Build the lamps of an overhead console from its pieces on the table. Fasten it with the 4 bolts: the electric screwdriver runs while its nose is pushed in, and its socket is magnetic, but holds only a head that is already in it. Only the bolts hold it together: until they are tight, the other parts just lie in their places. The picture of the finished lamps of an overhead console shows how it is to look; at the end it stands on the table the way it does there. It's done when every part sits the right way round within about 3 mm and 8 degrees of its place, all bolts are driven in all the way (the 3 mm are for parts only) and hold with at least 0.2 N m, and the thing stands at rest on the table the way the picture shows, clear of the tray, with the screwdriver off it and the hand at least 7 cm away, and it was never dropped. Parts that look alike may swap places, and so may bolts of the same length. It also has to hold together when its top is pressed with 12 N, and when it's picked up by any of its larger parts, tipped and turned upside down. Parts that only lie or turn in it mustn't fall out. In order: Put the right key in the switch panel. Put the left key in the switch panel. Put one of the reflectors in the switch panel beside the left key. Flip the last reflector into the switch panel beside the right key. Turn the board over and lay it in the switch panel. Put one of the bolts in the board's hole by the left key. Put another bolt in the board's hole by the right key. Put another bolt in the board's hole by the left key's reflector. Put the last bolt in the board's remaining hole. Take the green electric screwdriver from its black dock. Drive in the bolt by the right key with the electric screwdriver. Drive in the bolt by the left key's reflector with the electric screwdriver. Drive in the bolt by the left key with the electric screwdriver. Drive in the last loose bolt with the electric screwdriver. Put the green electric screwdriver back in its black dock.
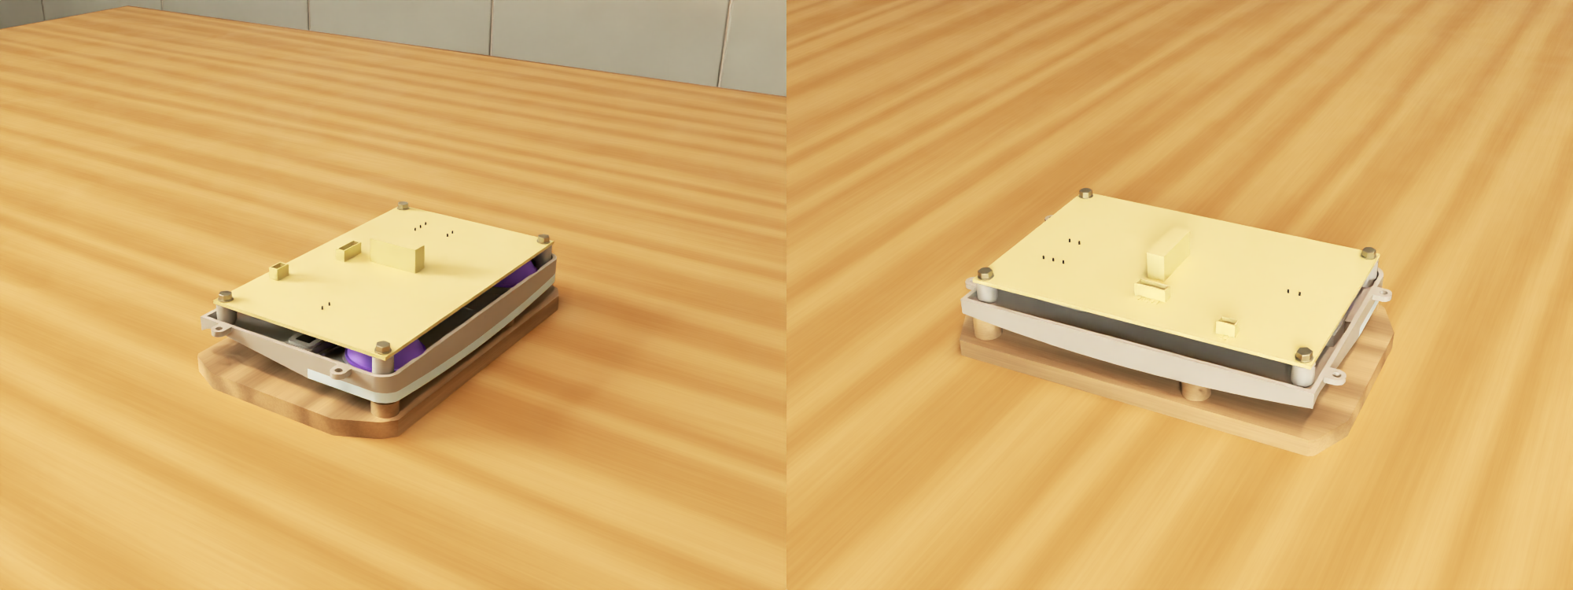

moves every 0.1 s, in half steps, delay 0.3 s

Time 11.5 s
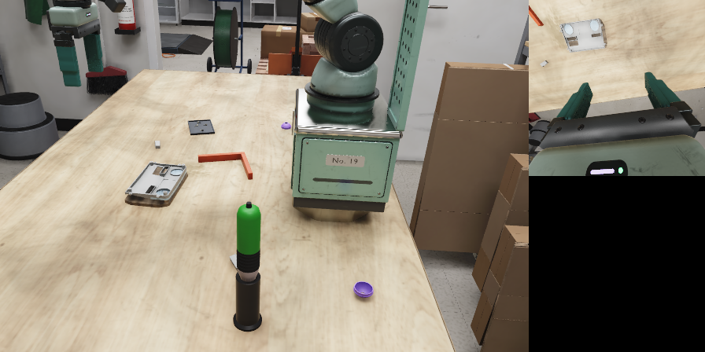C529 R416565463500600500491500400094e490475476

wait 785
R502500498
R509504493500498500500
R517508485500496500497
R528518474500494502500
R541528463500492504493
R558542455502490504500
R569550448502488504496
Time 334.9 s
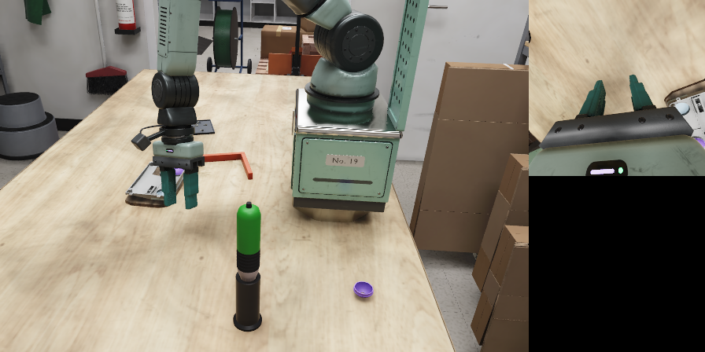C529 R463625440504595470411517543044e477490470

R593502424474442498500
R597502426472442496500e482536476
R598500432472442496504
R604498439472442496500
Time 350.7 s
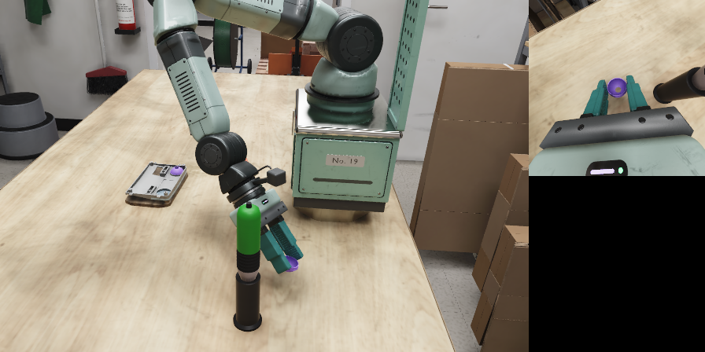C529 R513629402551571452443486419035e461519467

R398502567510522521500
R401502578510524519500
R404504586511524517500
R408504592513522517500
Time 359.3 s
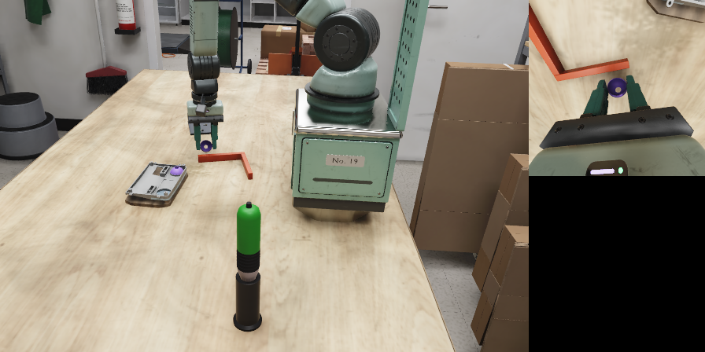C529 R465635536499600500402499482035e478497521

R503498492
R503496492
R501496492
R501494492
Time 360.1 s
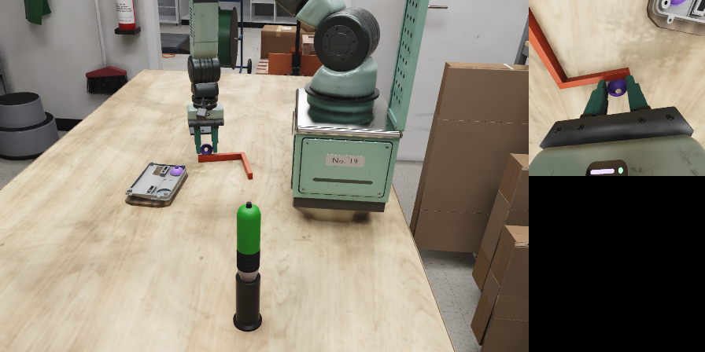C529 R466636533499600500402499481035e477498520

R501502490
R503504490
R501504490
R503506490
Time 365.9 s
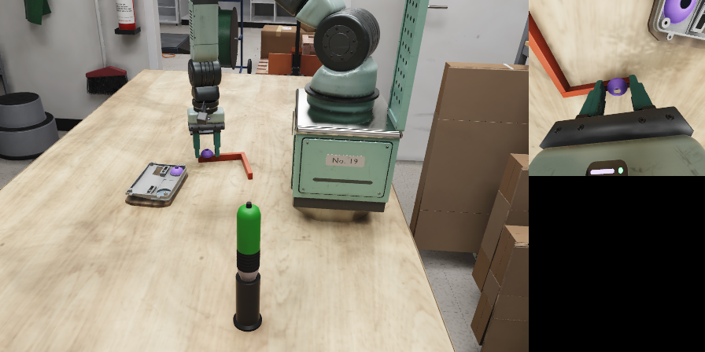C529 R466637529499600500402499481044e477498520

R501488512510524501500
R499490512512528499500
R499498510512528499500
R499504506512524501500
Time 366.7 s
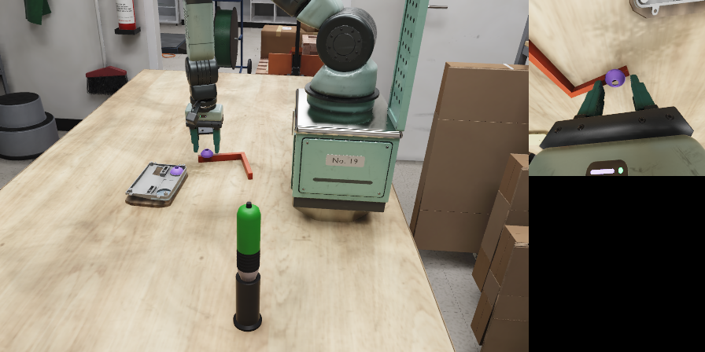C529 R466635531501599511400500507048e474497510

R500502500
hold
hold
hold
hold
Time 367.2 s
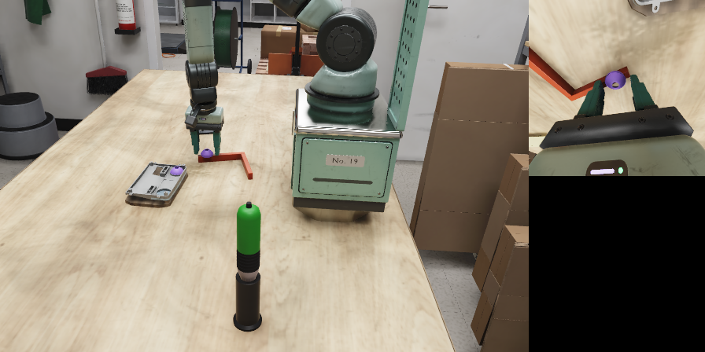C529 R466636532501599512400500509048e473498510

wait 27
R500498500
R498496500500500500494
hold
hold
R500500500500500500494
hold
R500500500500500500494
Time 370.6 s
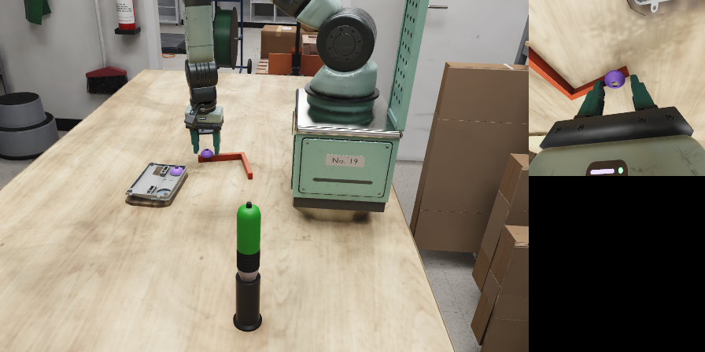C529 R466636532501599512400500509042e473498509

hold
hold
hold
R500500500500500500494
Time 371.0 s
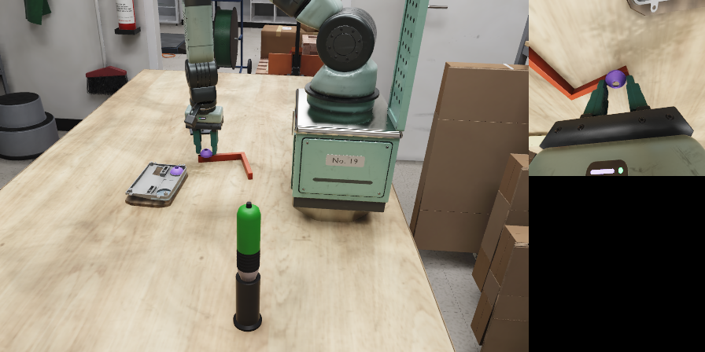C529 R466636532501599512400500509035e473498509

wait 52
R500498500
R500494500
R500486500
R502478498
R499472494500496500500
R491468487498490500500
R482472474496478500500
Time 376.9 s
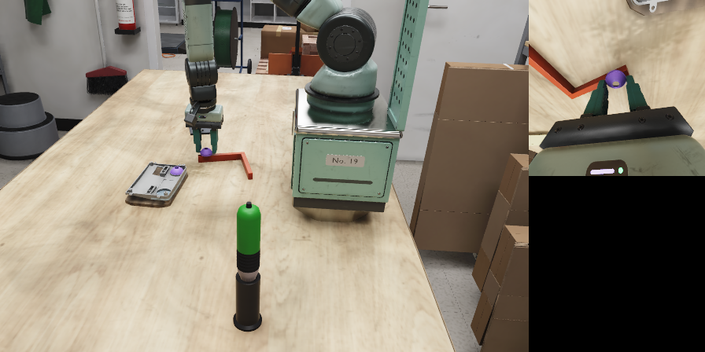C529 R466634532501599512400500509034e473497508

R471476461496468500500
R460486446494454499500
R452494432492444499500
R451498417490436501500
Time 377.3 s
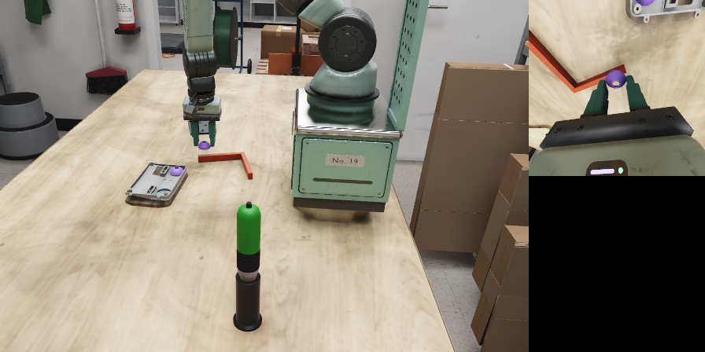C529 R464628529500599511400500502034e475492502

R456500406490434501500
R460500400490434501500
R465502395490432501500
R471504397490434503500
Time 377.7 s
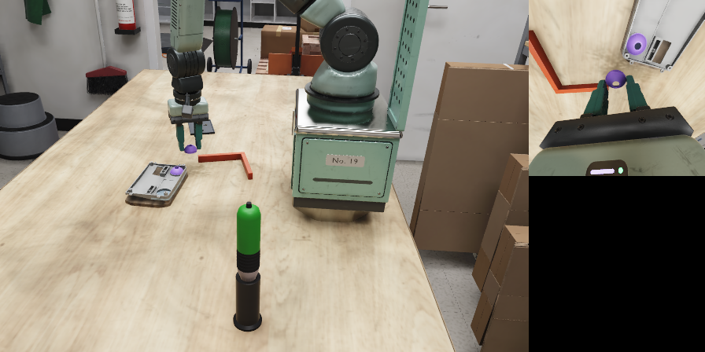C529 R455627515497600505407499464034e475490495

R473506399492436503500e493508467
R478510410492444501500
R486514431494456501500
R490516451494468501500
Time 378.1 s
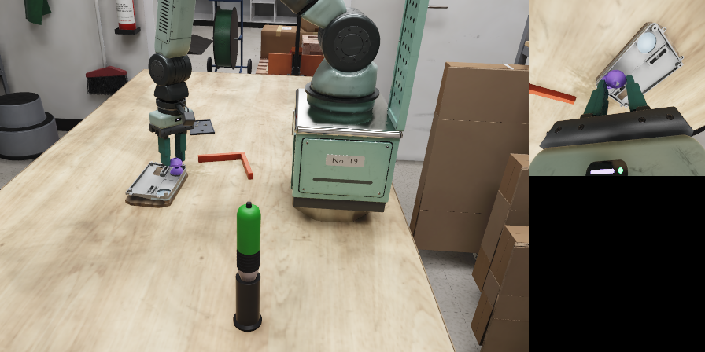C529 R448627494496600497434495425034e474491489

R493516469496480502500
R495514484498490500500
R498510496500496500500
R498506500
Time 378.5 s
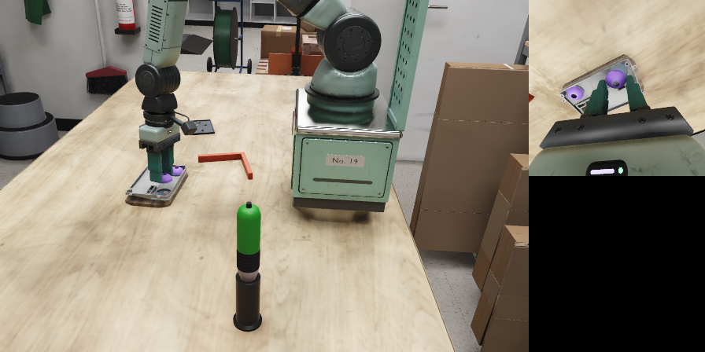C529 R444630479496600491462490408034e472494484

R498504502
hold
hold
hold
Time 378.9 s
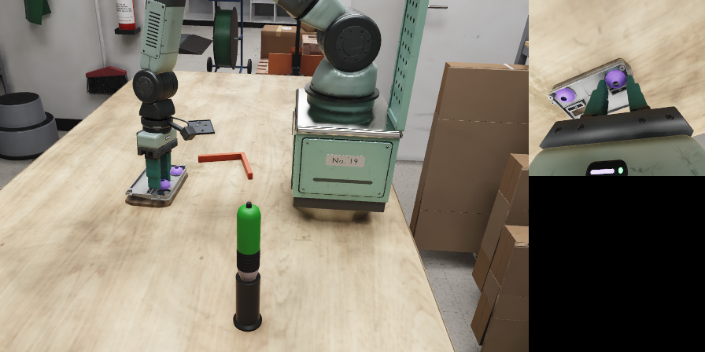C529 R443632477497599490467490406034e471496484

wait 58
R500502502
R500506502500498500500
R500508502
R500508504500498498500
R500508504
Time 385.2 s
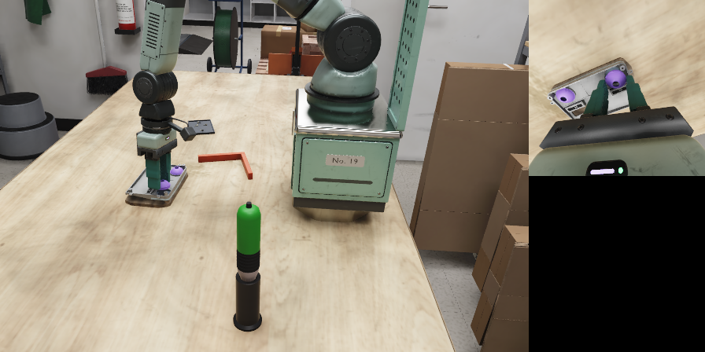C529 R443632477497599490467490406034e470496484

R500506502
R500504500
R502504500
R502504500
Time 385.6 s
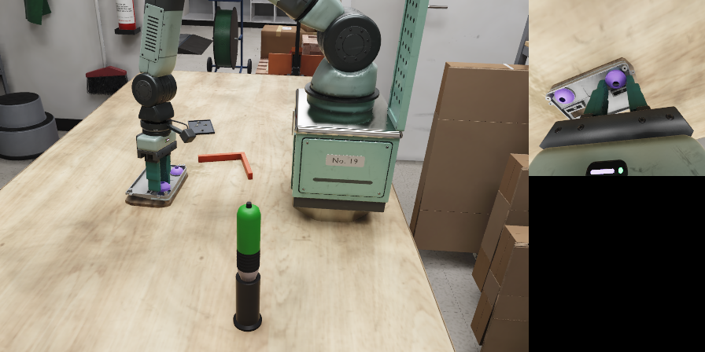C529 R443634478498599490468490406034e469498485

R502504500
R500504500
R500504500
R500500500
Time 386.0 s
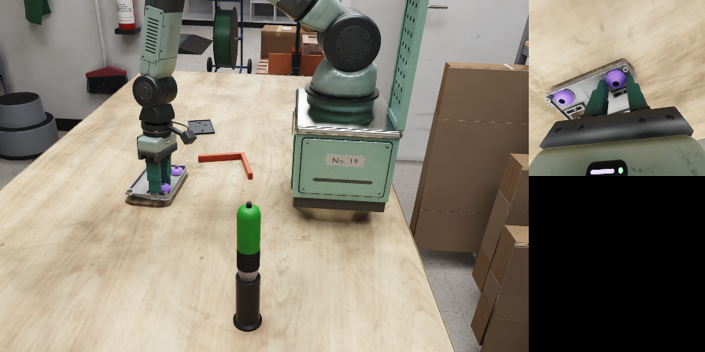C529 R443635478498600490468490406034e469498485

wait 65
R498500498500502502500
R498502498500504504500
R500504500
R500506502
R500506500
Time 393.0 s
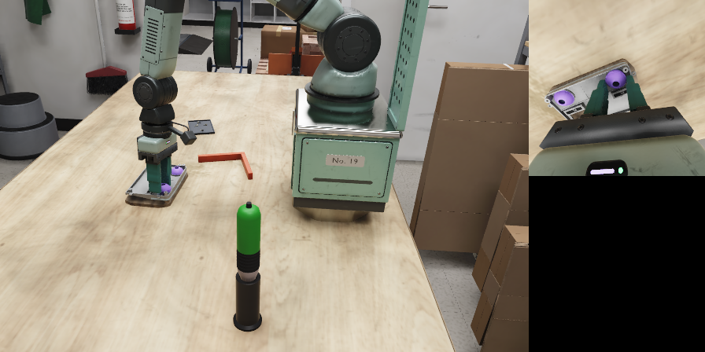C529 R443635478497599490468490406034e469499485

R500506500
R500504500
R500500500
hold
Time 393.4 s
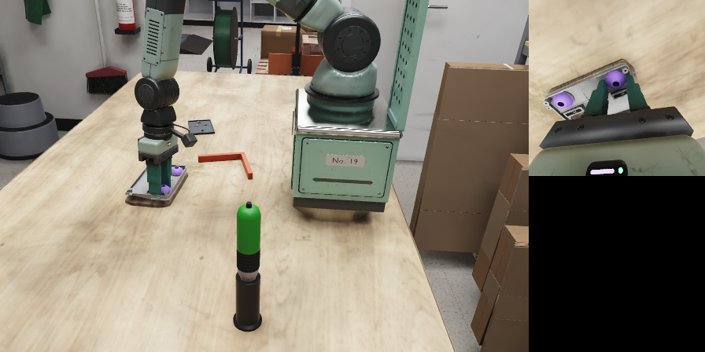C529 R443636478496599490467489406034e468499486

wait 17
R500500502
R498500504
hold
R498500502500500500514
R500500500500500500506
hold
R500500500
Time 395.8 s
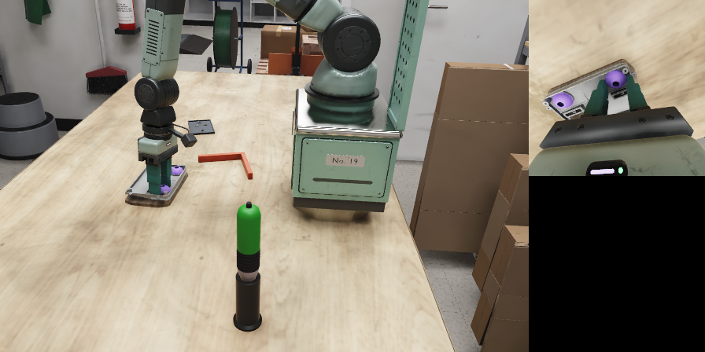C529 R443636478496599490467489406034e468499486

hold
hold
hold
hold
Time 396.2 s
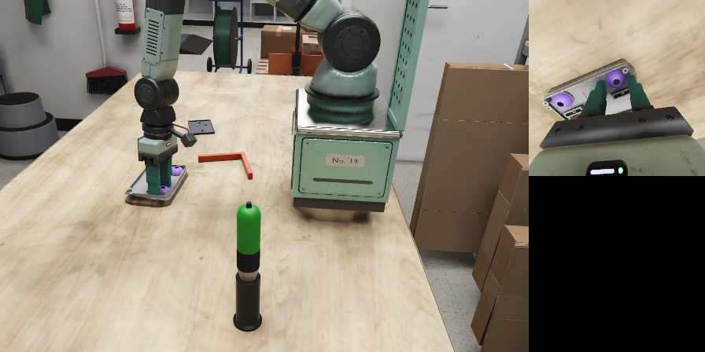C529 R443636478496599490467489406040e468499486

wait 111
R500498500
R500494500
R502488500
R502480500
R500472502
R501464510500504500500
R502462524500510500500
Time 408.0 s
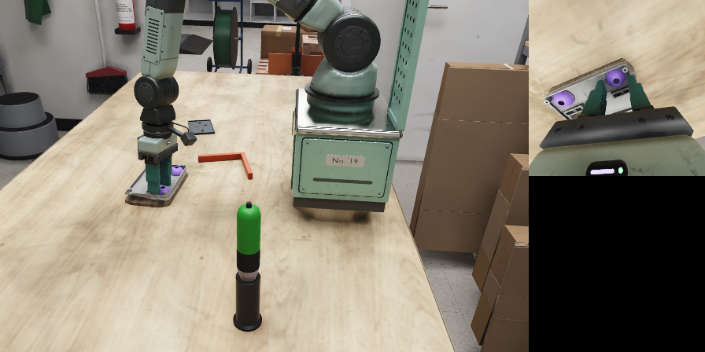C529 R443635478496599490467489406040e469498486

R502468542500518498500
R501474562500528498503
R505482581500538498500
R512490595500546498495
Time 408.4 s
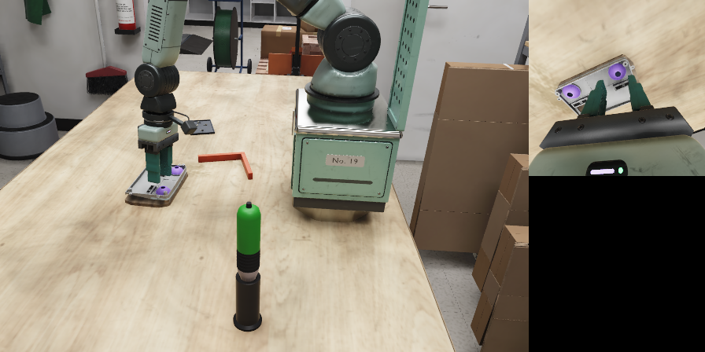C529 R444628480496599490464489407040e473493486

R523496606500550496500
R530498613500554496500
R536498614500554496500
R540498614502554496500
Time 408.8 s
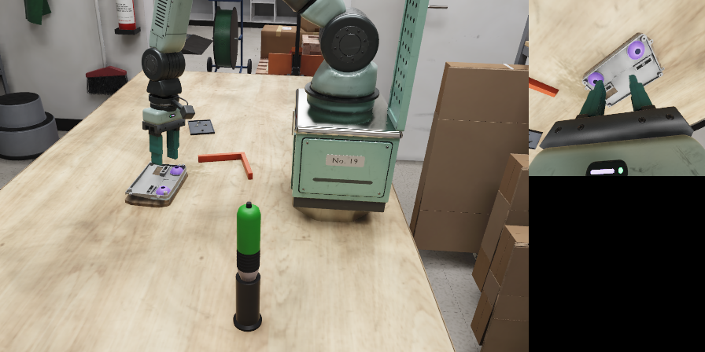C529 R445624496495599491442490419043e476489494

R549496609500554496500
R557494603500554498497
R563494602500554498507
R568496598500554496500
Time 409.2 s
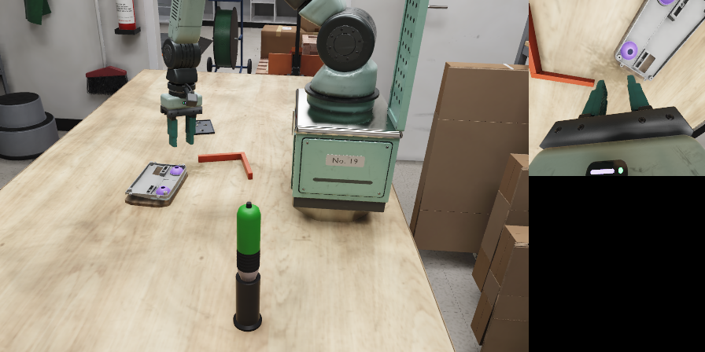C529 R452624520495600494415492448038e479489508

R574498595500554496500
R581498589500556498500
R587496584500558498500
R590494576500556496497
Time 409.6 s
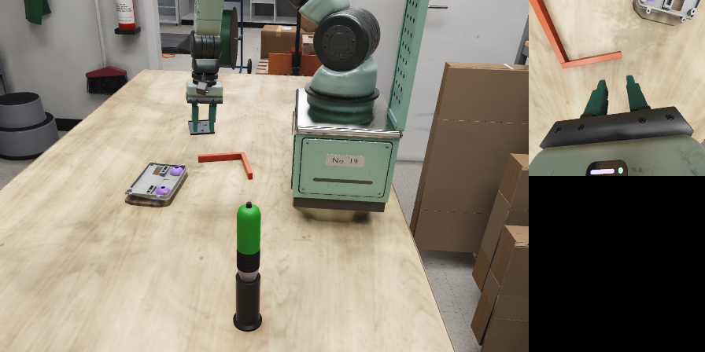C529 R465622541494600496401494484035e486488520

R594494568498556496500
R599494563498558498500
R602498553500556498500e539500539
R610500550500558496500
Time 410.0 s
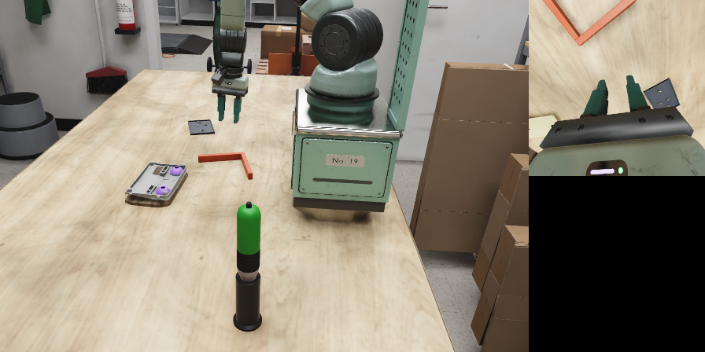C529 R483622558495600497403496524032e494487531

R609502540498558496500
R612500532498558498497
R611498522498558498507
R611494514498558498505
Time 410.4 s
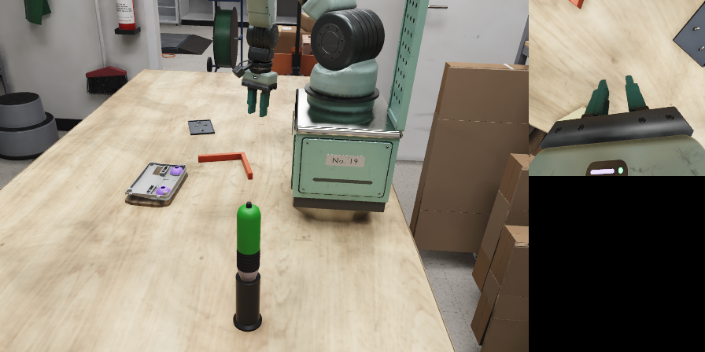C529 R504621570496600499421497561032e502487539

R616492510498560496500
R616492506498560496500
R615496498498560498500
R615502490498558498500
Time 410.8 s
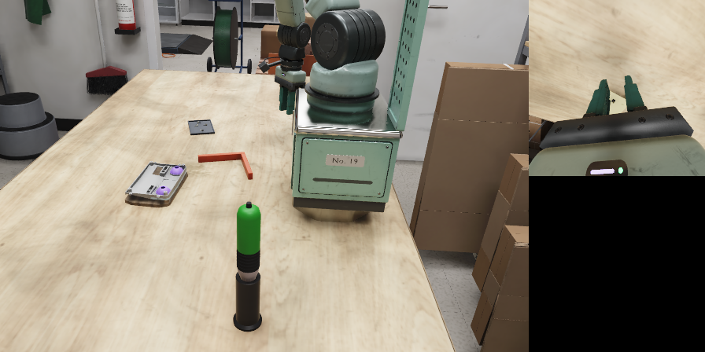C529 R528621575497600499454500589029e513487547

R604506485498552498500
R588508483498544498500
R566508484500534498503
R545510488500522498500
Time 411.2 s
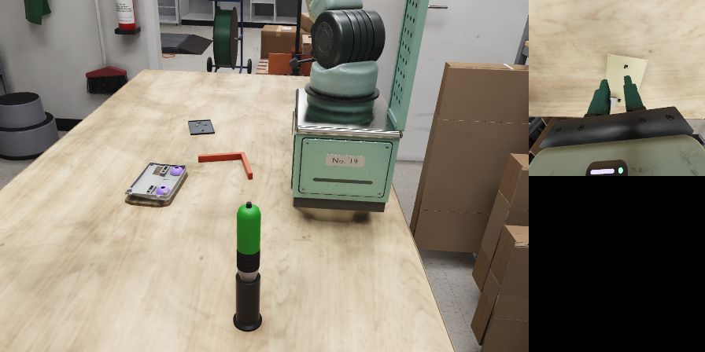C529 R552620574497600499495501600027e525488552

R523510494500512498500
R506506501500504500495
R500504502500502500500
hold
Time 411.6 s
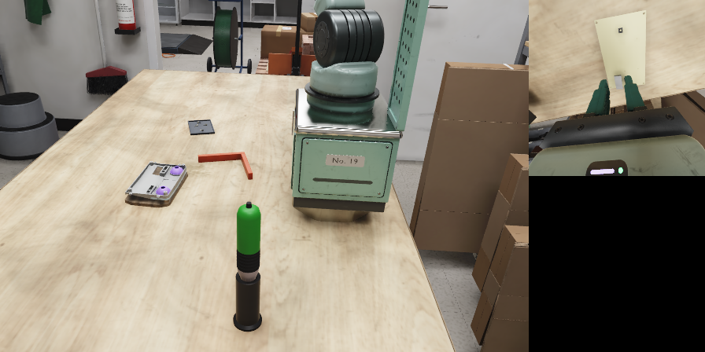C529 R566622571498600499520502598030e534490556

R500500500500500500505
hold
hold
hold
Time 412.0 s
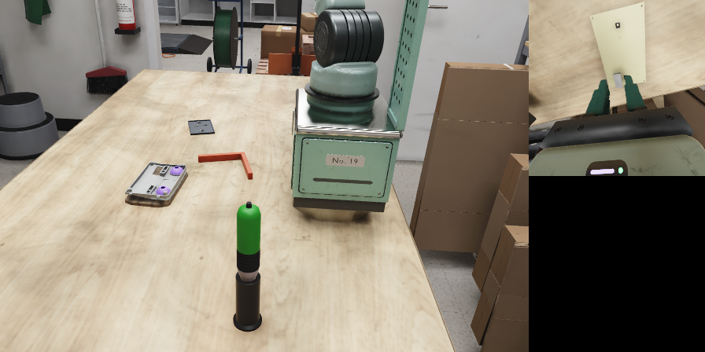C529 R567623571498600499523502597030e534491557

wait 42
R500504500
R500510500500500498500
R500520500
R500528500502500498500
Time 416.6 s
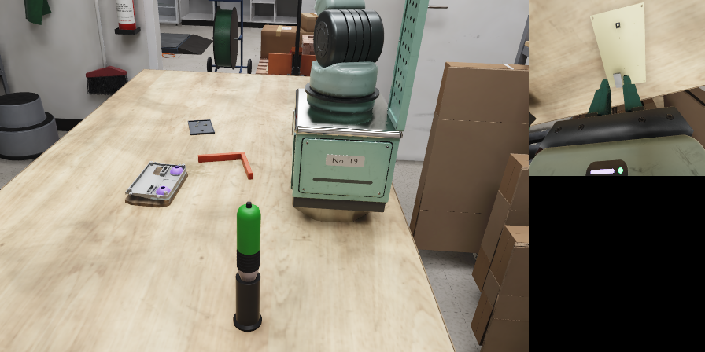C529 R567623571498600499523502597025e535491557

R502536500502500498500
R500542498502500498500
R498540498
R500532498
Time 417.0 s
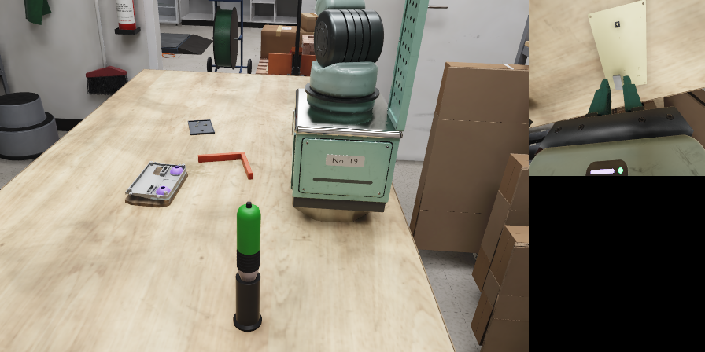C529 R567626571499600499523501597025e536493559

R500524500
R500516500
R500510500
hold
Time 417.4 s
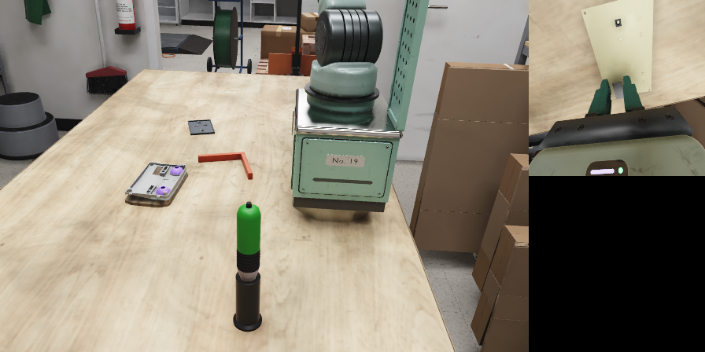C529 R567634571500600500523500597025e541498563

R500502500
hold
hold
hold
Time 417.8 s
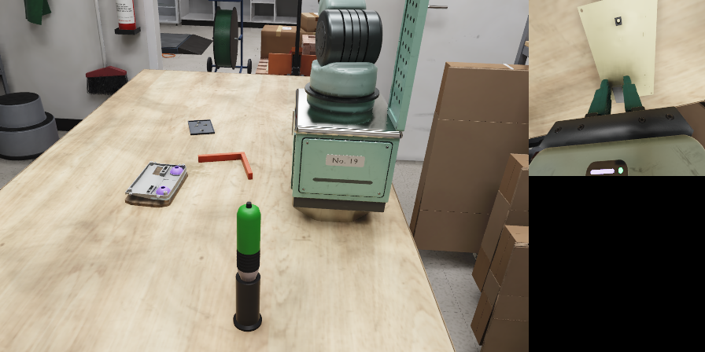C529 R567637571500600500523500597025e542500565

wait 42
R500500500500500500475
hold
hold
hold
hold
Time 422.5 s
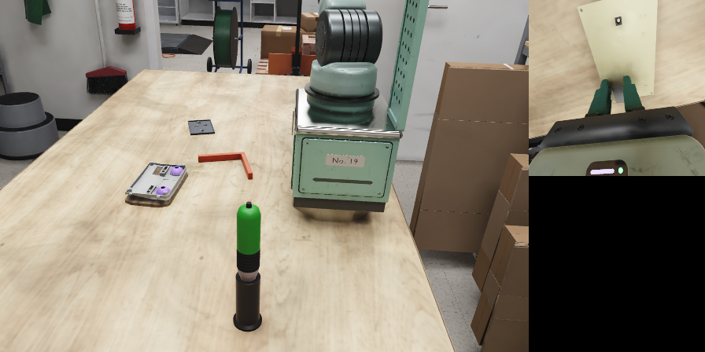C529 R567637571500600500523500597023e542501565

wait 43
R500498500
R500494500
R498488500
R496480502500502500500
R486476505500506500500
R471474508500514500500
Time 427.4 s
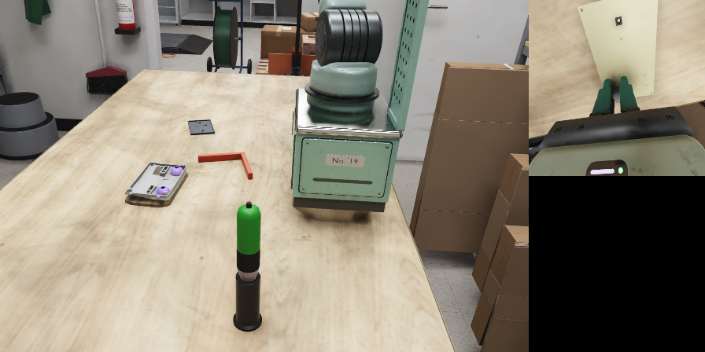C529 R567636571500600500523500597016e542500564

R451478510500524500500
R435486510500534500500
R415494507500544500500
R399502503500552500500
